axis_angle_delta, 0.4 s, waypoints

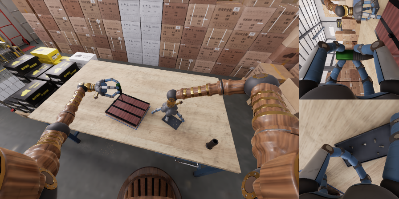R 599 -154 10, 0 0 -100, -95 30 0, 0, tips 0 -7 162, 134 0 167, 0 8 162, -134 0 166. L 746 255 220, 0 -100 -1, -72 1 -70, 41, tips 0 32 177, 31 1 177, -1 -29 177, -30 -1 177. Base. Head 0 50. Camera 115 1 834, 64 0 -77, 0 -100 0

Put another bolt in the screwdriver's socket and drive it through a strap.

right position: 0.0 0.0 -0.6; rotation: 0.20 -0.90 0.38 0.1; gripper: 0.0; thumb: 0.0 -0.1 0.0; index: 0.1 0.0 0.0; middle: 0.0 0.1 0.0; ring: -0.1 0.0 0.0
left position: 0.0 0.0 0.1; gripper: 2.6; thumb: -0.3 -2.2 -1.2; index: -3.1 -1.9 -2.0; middle: 1.9 3.2 -2.0; ring: 3.1 1.9 -2.0
base: 0.0 0.0 0.0
head: -0.2 0.1
